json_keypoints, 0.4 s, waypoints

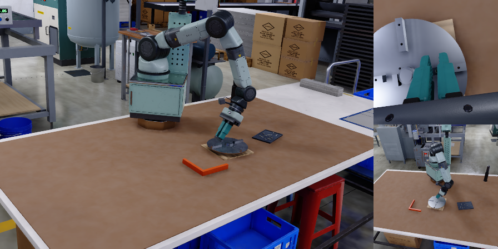R 217 318 52, 34 -43 -84, -78 -63 0, 12. Camera 1976 261 739, -94 -5 -35, -8 99 7
{"arm": {"points": [175.4, 368.6, 152.7, 229.2, 327.7, 52.2, 204.1, 307.4, 52.2]}}

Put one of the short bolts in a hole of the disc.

{"arm": {"points": [175.4, 368.7, 152.6, 224.5, 324.0, 52.1, 208.8, 311.3, 52.1]}}
